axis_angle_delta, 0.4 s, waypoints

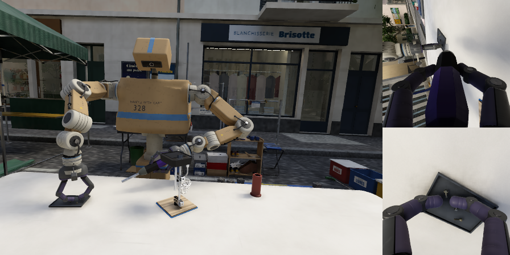R 486 -187 13, -2 4 -100, 55 -84 -5, 9, tips 0 -13 130, 0 13 131. L 322 70 105, 41 -83 -37, -17 34 -93, 27, tips 0 23 145, 0 -20 145. Base. Camera 1155 258 409, -99 -3 -14, -4 100 4

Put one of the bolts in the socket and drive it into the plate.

right position: 0.0 0.1 -0.5; rotation: 0.58 0.46 -0.67 0.7; gripper: 0.9; thumb: 0.0 0.1 0.0; index: 0.0 0.0 0.0
left position: 0.0 0.0 0.1; rotation: -0.89 -0.39 -0.24 0.1; gripper: 1.2; thumb: 0.0 -2.6 -1.1; index: 0.0 3.6 -1.9
base: 0.0 0.0 0.0
